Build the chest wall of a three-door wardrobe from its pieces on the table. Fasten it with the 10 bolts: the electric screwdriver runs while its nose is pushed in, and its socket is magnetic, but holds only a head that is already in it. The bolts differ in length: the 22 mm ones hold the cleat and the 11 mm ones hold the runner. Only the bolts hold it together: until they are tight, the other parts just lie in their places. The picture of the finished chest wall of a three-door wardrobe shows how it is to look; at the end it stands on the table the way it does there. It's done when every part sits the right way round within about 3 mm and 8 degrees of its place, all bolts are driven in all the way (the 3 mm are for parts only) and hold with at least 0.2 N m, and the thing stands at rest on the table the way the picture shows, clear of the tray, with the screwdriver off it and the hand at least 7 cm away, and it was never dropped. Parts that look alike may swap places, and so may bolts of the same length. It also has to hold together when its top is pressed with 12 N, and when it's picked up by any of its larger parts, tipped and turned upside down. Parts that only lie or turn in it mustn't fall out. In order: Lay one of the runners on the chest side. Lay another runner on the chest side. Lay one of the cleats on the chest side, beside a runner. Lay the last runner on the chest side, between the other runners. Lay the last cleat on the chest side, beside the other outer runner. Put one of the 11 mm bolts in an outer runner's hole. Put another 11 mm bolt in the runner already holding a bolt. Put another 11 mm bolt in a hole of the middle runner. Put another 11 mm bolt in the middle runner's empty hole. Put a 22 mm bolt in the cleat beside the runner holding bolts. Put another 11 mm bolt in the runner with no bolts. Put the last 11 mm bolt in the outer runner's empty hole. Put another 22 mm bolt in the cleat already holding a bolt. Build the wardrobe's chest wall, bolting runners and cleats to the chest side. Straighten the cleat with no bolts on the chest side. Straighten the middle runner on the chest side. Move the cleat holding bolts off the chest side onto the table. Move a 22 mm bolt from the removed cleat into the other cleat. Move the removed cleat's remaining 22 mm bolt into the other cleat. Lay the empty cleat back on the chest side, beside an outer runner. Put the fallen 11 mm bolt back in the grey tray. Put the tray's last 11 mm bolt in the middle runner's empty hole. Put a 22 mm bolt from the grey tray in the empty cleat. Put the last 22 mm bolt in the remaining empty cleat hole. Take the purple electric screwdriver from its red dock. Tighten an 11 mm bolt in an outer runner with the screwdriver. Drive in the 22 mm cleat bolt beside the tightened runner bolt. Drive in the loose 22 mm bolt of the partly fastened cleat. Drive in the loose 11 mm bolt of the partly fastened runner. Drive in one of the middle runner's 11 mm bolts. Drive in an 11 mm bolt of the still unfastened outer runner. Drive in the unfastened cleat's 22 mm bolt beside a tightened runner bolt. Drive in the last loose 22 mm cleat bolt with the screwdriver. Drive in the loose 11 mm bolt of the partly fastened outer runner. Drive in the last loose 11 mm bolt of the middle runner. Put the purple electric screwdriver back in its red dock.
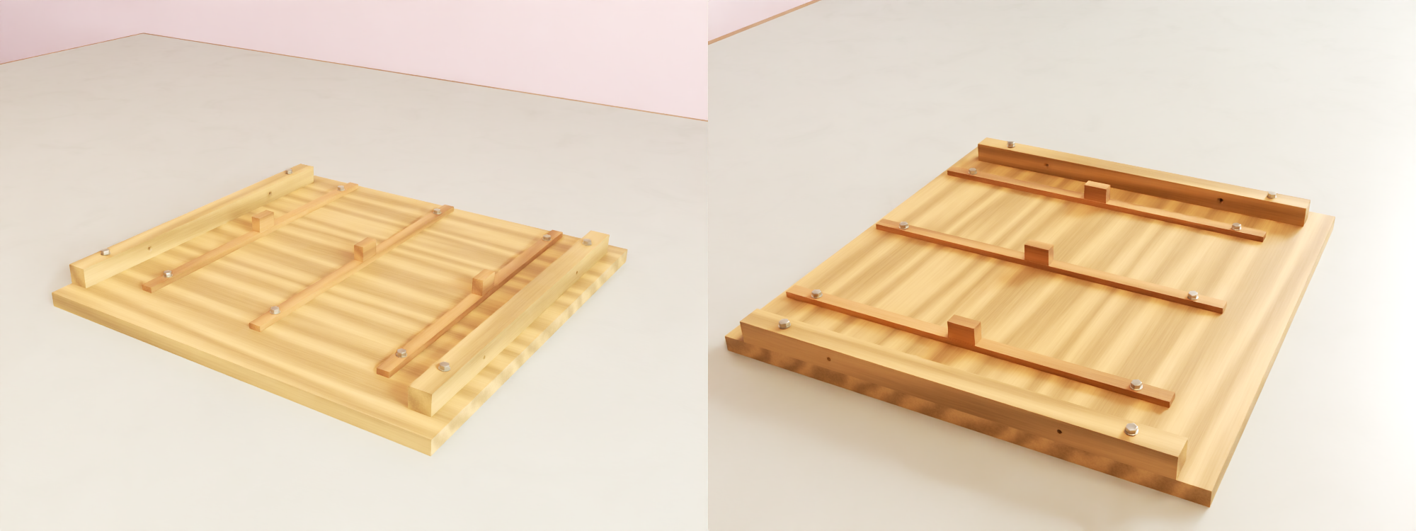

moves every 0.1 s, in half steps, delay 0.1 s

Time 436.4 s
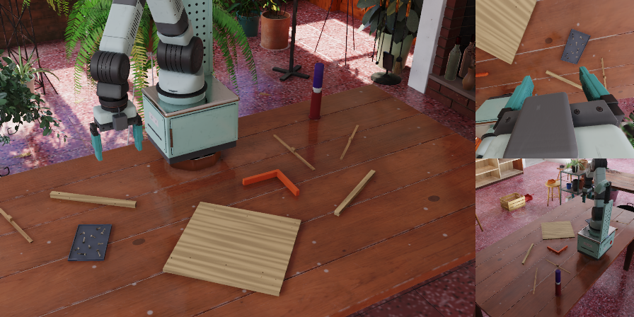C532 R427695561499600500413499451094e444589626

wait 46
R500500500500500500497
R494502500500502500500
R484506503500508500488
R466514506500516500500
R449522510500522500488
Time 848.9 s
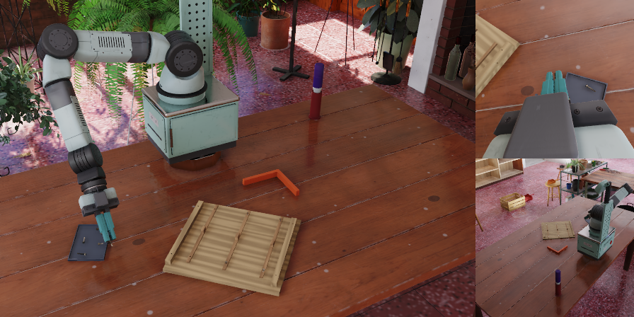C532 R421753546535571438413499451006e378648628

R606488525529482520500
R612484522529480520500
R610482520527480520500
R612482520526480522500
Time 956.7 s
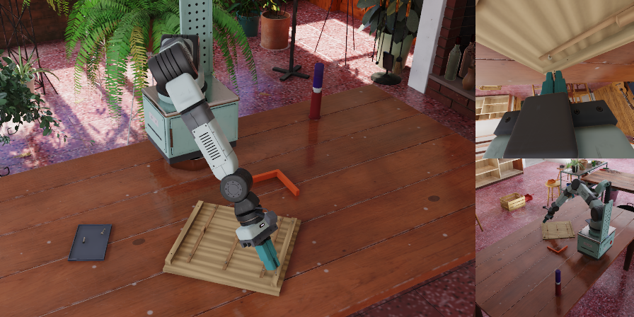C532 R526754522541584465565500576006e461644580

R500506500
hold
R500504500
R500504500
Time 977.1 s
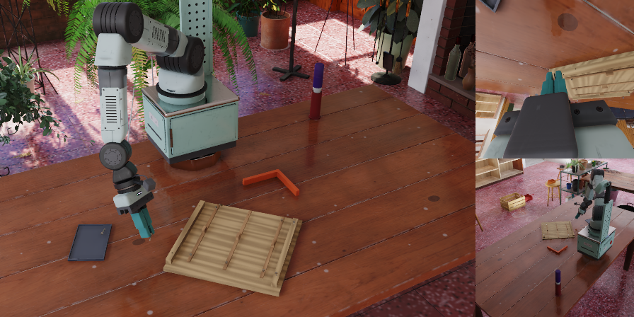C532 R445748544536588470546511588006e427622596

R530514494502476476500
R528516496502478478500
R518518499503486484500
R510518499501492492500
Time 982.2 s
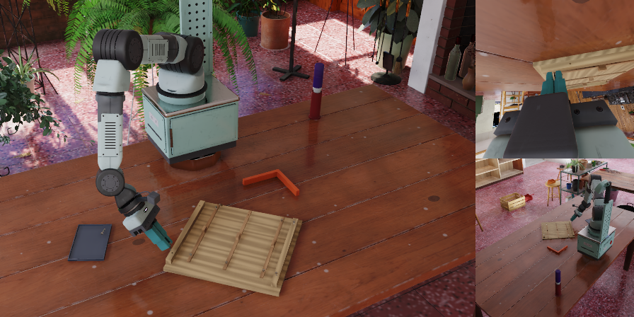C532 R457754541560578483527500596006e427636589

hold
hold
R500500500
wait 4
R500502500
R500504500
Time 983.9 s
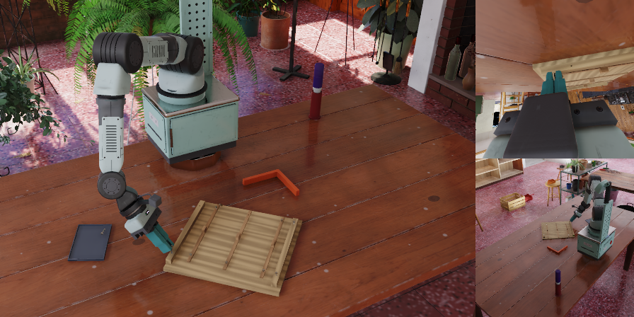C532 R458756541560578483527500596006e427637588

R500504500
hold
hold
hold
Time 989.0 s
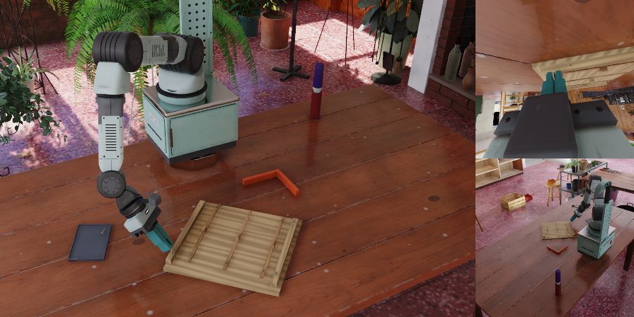C532 R458755541560578483527500596006e427637588

hold
hold
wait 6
R500502500
R500504500
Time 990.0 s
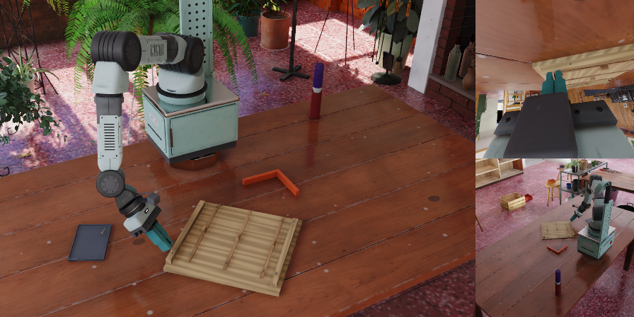C532 R458755541561577481530500596006e425637589

R500504500
R500504500
R500504500
R500504500
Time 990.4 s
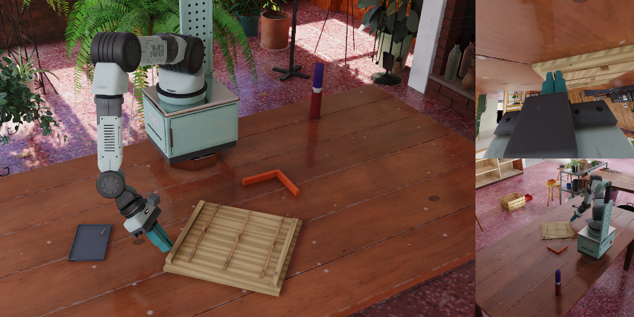C532 R458756541561577481530500596006e425637588

R500504500
R500504500
R500504500
hold
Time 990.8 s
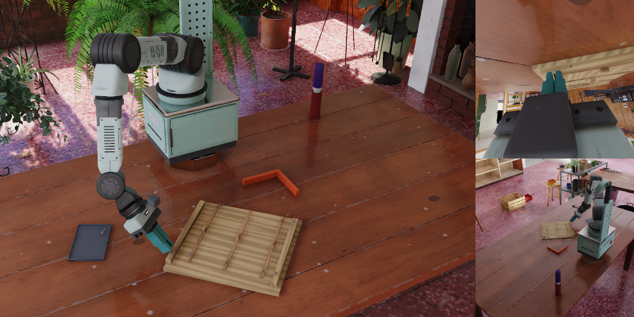C532 R458756541561577481530500596006e425638588

hold
hold
hold
hold
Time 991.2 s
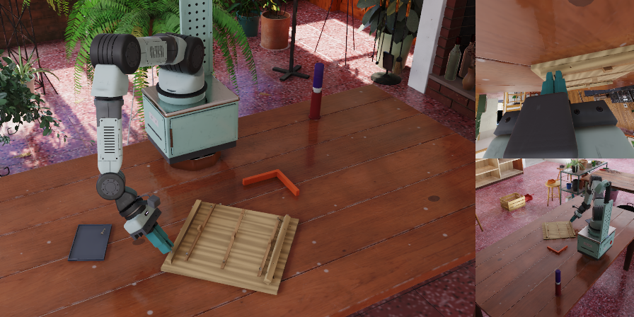C532 R458757541561577481530500596006e425638588

hold
hold
hold
R500502500
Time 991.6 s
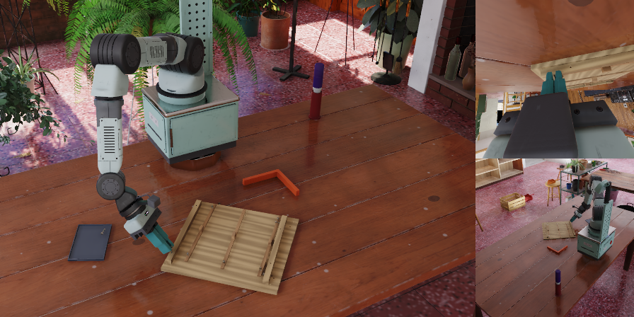C532 R458757541561577481530500596006e425638588

hold
R500504500
hold
R500500500
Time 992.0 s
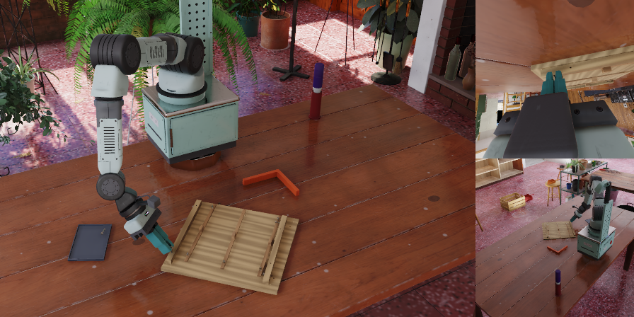C532 R458757541561577481530500596006e425639588

hold
hold
hold
hold
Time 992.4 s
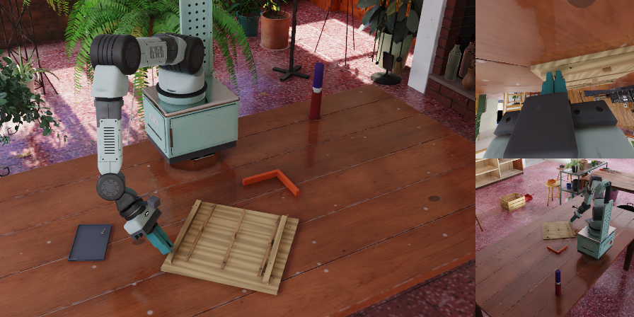C532 R458757541561577481530500596006e425639588

hold
hold
hold
hold
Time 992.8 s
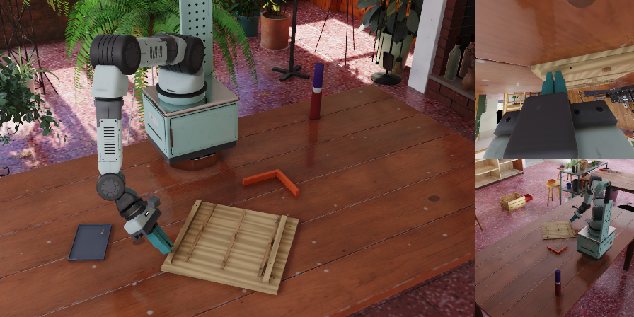C532 R458757541561577481530500596006e425639588

hold
hold
hold
hold
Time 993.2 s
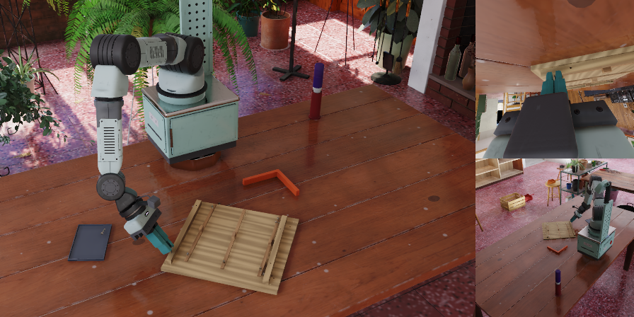C532 R458757541561577481530500596006e425639588

hold
hold
hold
hold
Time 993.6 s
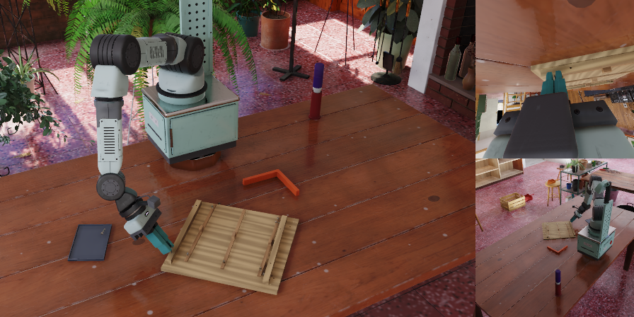C532 R458757541561577481530500596006e425639588

hold
hold
hold
hold
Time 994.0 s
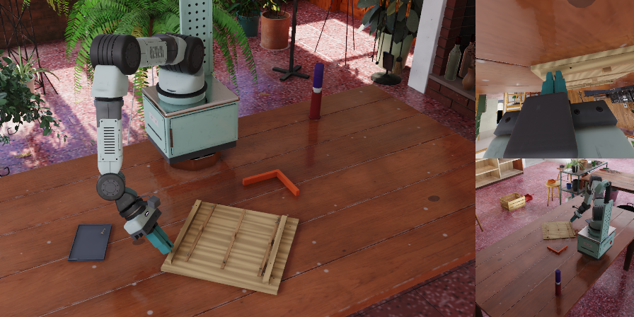C532 R458757541561577481530500596006e425639588

hold
hold
hold
hold
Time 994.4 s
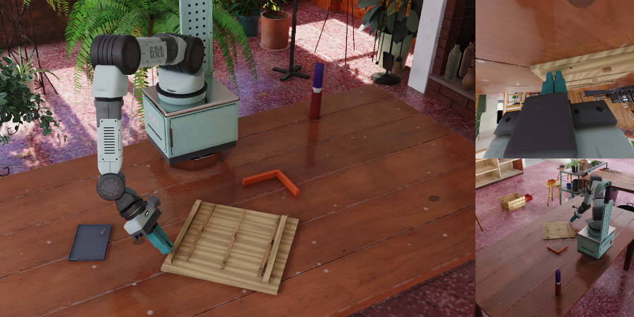C532 R458757541561577481530500596006e425639588

hold
hold
hold
hold
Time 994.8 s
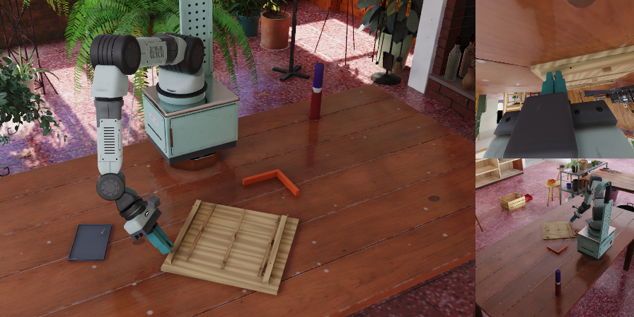C532 R458757541561577481530500596006e425639588

hold
hold
hold
hold
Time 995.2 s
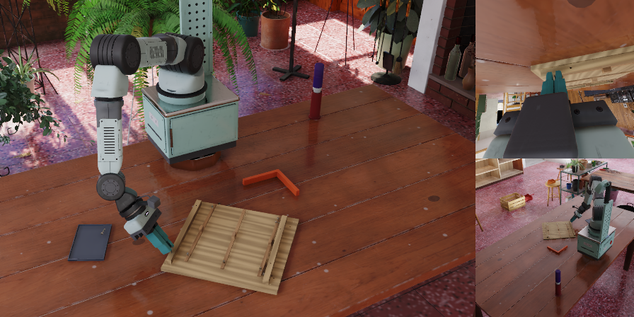C532 R458757541561577481530500596006e425639588

hold
hold
hold
hold
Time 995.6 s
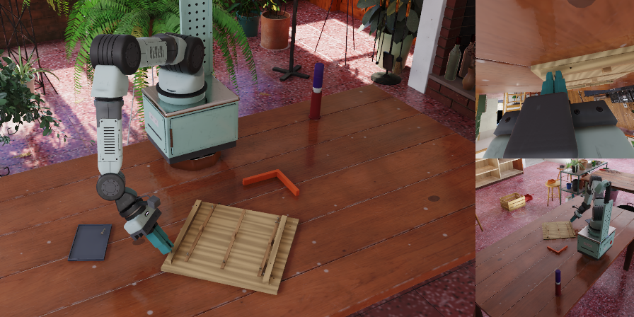C532 R458757541561577481530500596006e425639588

hold
hold
hold
hold
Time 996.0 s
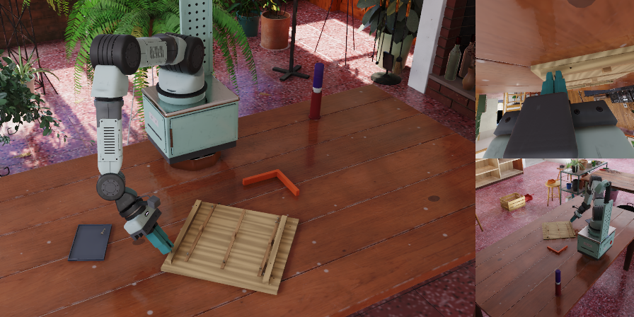C532 R458757541561577481530500596006e425639588

hold
hold
hold
hold
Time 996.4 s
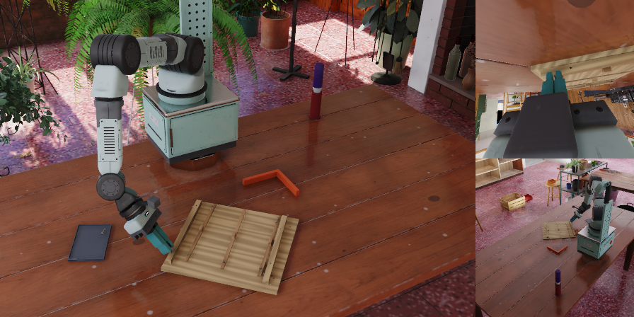C532 R458757541561577481530500596006e425639588

hold
hold
hold
hold
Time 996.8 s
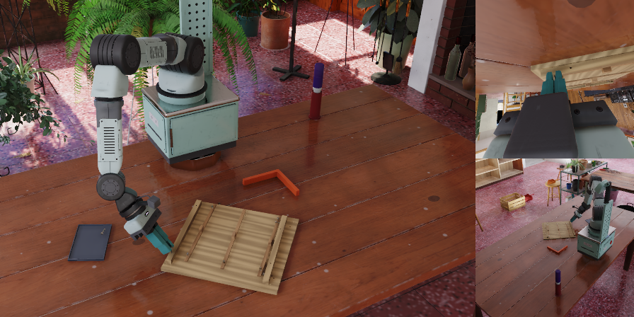C532 R458757541561577481530500596006e425639588

hold
hold
hold
hold
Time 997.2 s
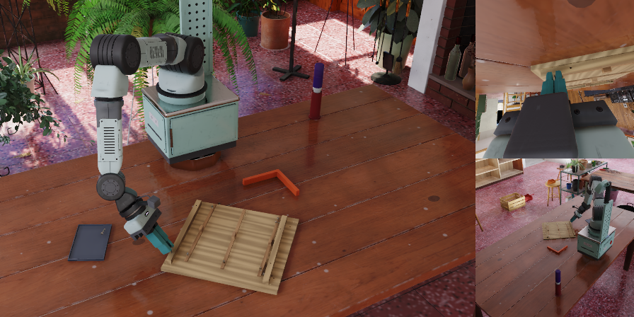C532 R458757541561577481530500596006e425639588

hold
hold
hold
hold
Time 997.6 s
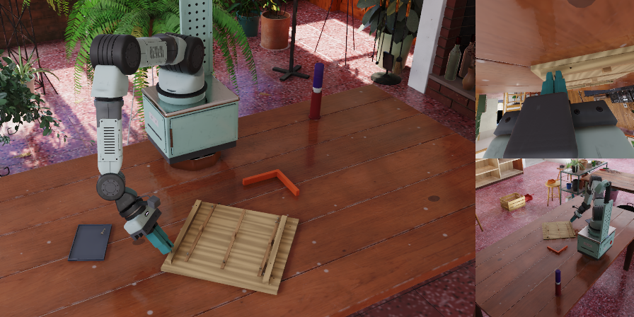C532 R458757541561577481530500596006e425639588

hold
hold
hold
hold
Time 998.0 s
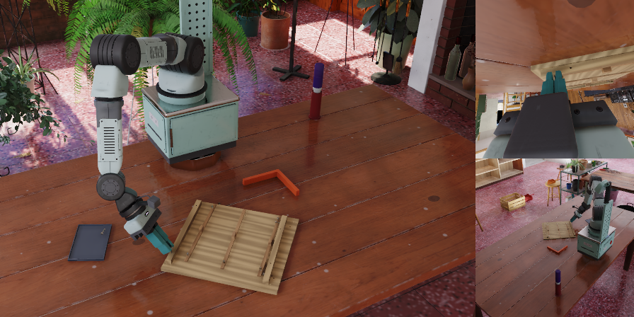C532 R458757541561577481530500596006e425639588

hold
hold
hold
hold
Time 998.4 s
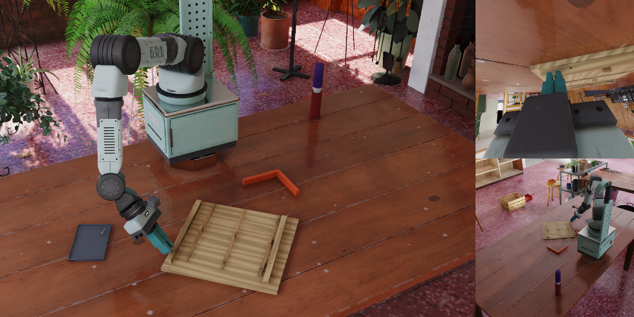C532 R458757541561577481530500596006e425639588

hold
hold
hold
hold
